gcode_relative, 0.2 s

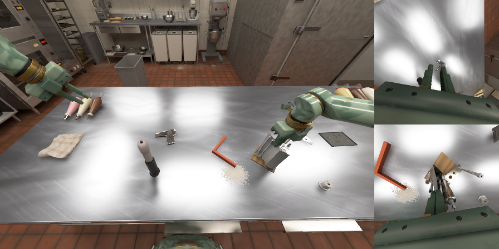R 463 -379 147, -1 0 -100, 15 -99 0, 1. L 557 399 309, 34 -32 -88, 61 -64 47, 19. Base. Head 0 46. Camera 159 0 582, 69 0 -72, 0 -100 0

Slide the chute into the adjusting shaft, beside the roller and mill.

T1 G91 G1 X-0.4 Y-0.1 Z1.0 A0.0 B-0.1 C0.0 S0.1
